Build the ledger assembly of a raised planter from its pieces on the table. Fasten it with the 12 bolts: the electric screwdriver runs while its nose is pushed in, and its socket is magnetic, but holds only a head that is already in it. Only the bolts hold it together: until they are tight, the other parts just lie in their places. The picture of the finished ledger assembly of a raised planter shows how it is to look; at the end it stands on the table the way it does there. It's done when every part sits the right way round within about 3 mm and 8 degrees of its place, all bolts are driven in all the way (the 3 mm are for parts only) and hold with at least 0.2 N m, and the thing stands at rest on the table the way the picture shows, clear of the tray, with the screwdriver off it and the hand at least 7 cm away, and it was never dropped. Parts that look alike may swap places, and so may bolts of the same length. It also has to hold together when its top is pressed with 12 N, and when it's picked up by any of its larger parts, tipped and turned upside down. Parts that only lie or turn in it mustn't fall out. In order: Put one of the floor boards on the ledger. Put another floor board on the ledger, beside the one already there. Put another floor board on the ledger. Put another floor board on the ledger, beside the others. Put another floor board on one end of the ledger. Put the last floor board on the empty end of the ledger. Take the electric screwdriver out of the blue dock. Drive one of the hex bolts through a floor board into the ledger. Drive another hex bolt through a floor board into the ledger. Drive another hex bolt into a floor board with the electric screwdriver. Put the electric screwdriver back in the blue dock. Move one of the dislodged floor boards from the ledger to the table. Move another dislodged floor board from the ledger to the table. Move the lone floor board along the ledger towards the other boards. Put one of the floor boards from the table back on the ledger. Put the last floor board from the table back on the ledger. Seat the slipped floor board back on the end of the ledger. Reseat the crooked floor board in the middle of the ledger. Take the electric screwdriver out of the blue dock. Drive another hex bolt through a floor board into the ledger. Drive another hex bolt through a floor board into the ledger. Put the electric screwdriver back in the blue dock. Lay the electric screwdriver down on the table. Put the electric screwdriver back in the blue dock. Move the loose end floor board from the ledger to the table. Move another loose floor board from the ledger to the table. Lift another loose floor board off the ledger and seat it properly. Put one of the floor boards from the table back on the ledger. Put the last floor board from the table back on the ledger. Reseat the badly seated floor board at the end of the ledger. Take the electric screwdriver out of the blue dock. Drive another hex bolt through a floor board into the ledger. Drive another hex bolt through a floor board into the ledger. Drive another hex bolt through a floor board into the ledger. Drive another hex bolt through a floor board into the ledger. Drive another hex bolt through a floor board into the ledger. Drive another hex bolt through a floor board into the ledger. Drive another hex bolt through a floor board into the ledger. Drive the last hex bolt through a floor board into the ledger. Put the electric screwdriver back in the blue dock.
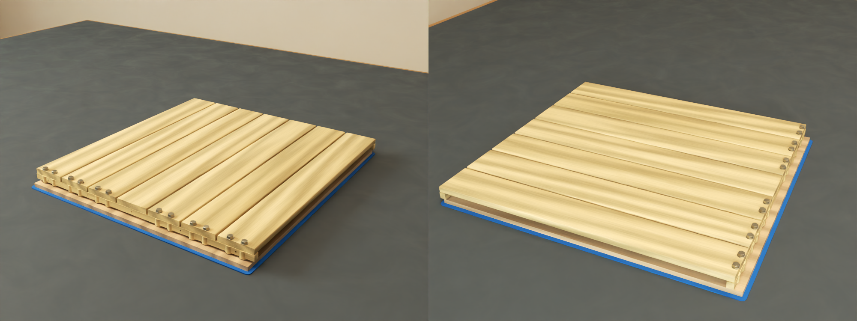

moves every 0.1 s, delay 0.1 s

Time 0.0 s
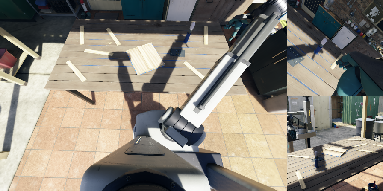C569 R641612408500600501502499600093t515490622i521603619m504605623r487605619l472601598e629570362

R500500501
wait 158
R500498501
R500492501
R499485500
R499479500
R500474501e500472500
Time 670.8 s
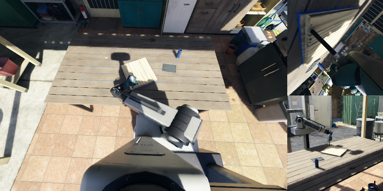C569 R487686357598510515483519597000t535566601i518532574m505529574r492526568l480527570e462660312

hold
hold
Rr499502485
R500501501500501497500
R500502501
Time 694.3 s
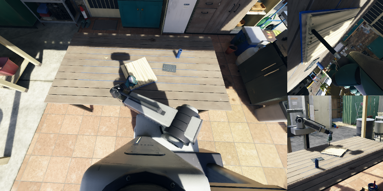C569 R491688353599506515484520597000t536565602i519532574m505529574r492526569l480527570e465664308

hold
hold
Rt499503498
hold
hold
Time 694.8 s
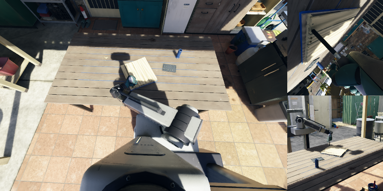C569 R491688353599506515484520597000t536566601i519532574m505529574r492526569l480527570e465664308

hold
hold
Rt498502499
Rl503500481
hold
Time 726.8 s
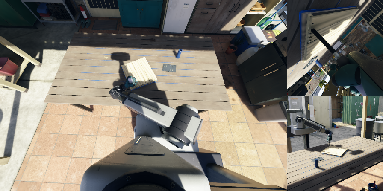C569 R490687352599502515485517597000t536565602i519532574m505529574r492526569l480527570e464665306

hold
hold
hold
hold
R501498501
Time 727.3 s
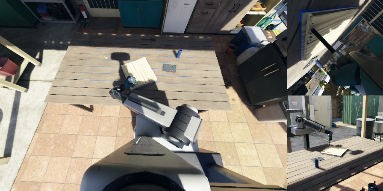C569 R490687352599502515485517597000t536565602i519532574m505529574r492526569l480527570e464665306

R501497501
hold
hold
Rt499504497
hold
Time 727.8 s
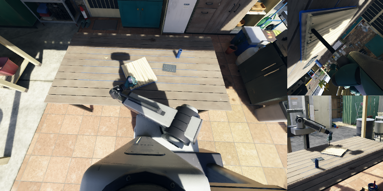C569 R490687352599502515485517597000t536565602i519532574m505529574r492526569l480527570e464665306

hold
hold
Rt498503498
Rl503500481
hold
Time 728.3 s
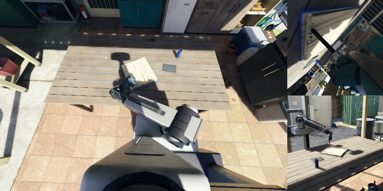C569 R490686352599502515485517597000t536566601i519532574m505529574r492526569l480527570e464665306

hold
hold
Rt499503499l502500481
hold
hold
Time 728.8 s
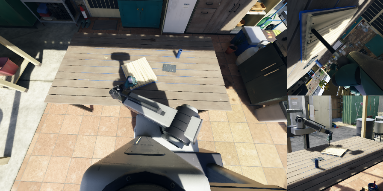C569 R490687352599503515485517597000t536565601i519532574m505529574r492526569l480527570e464665306

hold
hold
hold
hold
hold
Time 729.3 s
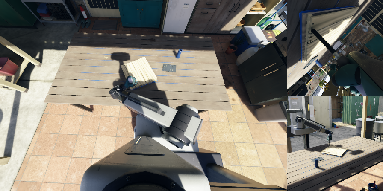C569 R490687352599503515485517597000t536565602i519532574m505529574r492526569l480527570e464665307

hold
hold
hold
Rt498503498
Rr500503484
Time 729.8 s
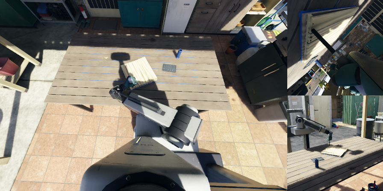C569 R490687352599503515485517597000t536565602i519532574m505529574r492526569l480527570e464665307

hold
Rt498503499
hold
hold
hold
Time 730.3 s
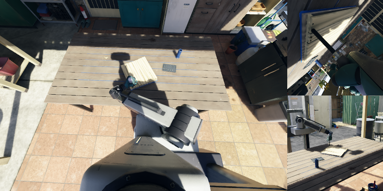C569 R490687352599503515485517597000t535565602i519532574m505529574r492526569l480527570e464665307

hold
hold
hold
hold
Rt499504498
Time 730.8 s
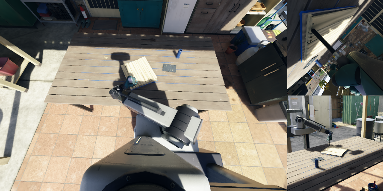C569 R490687352599503515485517597000t535565602i519532574m505529574r492526569l480527570e464665307

hold
hold
hold
Rr499503484
hold
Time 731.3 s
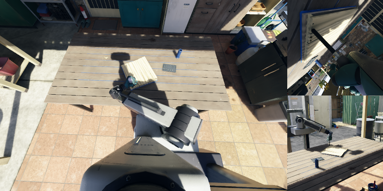C569 R490687352599503515485517597000t536565602i519532574m505529574r492526569l480527570e464665307

hold
hold
Rt498504497
hold
hold
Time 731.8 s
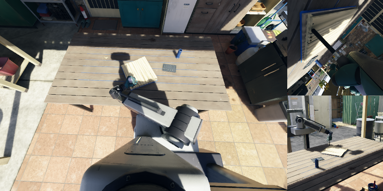C569 R490687352599503515485517597000t536565602i519532574m505529574r492526569l480527570e464665306

hold
hold
hold
hold
R501500501t499503499
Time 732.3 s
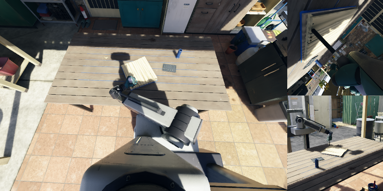C569 R490687352599503515485517597000t536566601i519532574m505529574r492526569l480527570e464665307

hold
hold
Rt498503498
hold
hold
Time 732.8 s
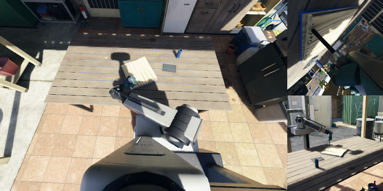C569 R490687352599503515485517597000t536565602i519532574m505529574r492526569l480527570e464665307

hold
hold
hold
hold
hold
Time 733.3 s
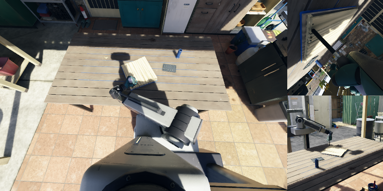C569 R490687352599503515485517597000t535565602i519532574m505529574r492526569l480527570e464665307

hold
hold
R502500501501500502500l503500481
R503500500501500503500r500503484
R503500500501500503500
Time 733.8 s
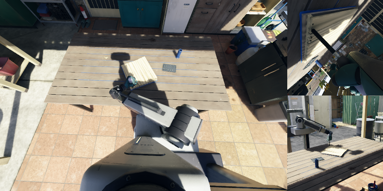C569 R490687352599504515485516597000t535565602i519532574m505529574r492526569l480527570e465665306

R503499500
R502499500501500502500t499503499
hold
hold
Rl502500481
